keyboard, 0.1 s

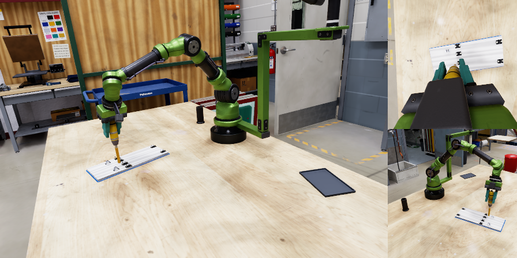R -339 320 948, -27 91 33, 77 -1 64, 34. Camera 473, -3 33 94, 100 8 0

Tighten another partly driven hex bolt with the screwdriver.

> d1 w1 q1 x34
